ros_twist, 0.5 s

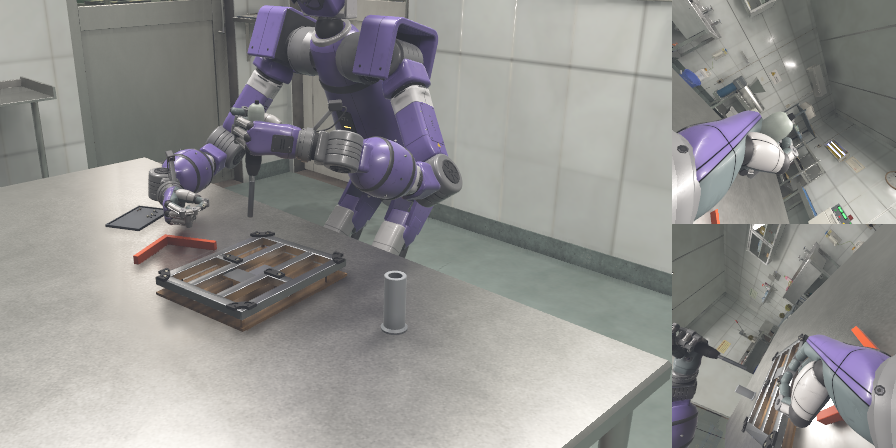R 523 25 98, -33 94 -3, 94 33 -10, 0, tips 18 39 106, 19 52 108, 7 43 70, -10 41 63. L 547 180 328, 3 -99 16, -100 -5 -8, 0, tips 35 -64 103, 21 -38 67, 5 -37 66, -10 -34 61. Base. Camera 1412 1287 636, -67 -65 -35, -69 72 -1

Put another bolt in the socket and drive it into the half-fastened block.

right_twist: {linear: {x: 0.000, y: 0.000, z: 0.000}, angular: {x: 0.00, y: 0.00, z: 0.00}}
right_gripper: {position: 0.000}
right_thumb: {thumb_x: 0.000, thumb_y: 0.000, thumb_z: 0.000}
right_index: {index_x: 0.000, index_y: 0.000, index_z: 0.000}
right_middle: {middle_x: 0.000, middle_y: 0.000, middle_z: 0.000}
right_ring: {ring_x: 0.000, ring_y: 0.000, ring_z: 0.000}
left_twist: {linear: {x: -0.076, y: -0.176, z: 0.078}, angular: {x: -0.32, y: -0.07, z: -0.71}}
left_gripper: {position: 0.000}
left_thumb: {thumb_x: 0.000, thumb_y: 0.000, thumb_z: 0.000}
left_index: {index_x: 0.000, index_y: 0.000, index_z: 0.000}
left_middle: {middle_x: 0.000, middle_y: 0.000, middle_z: 0.000}
left_ring: {ring_x: 0.000, ring_y: 0.000, ring_z: 0.000}
cmd_vel: {linear: {x: 0.000, y: 0.000}, angular: {z: 0.000}}
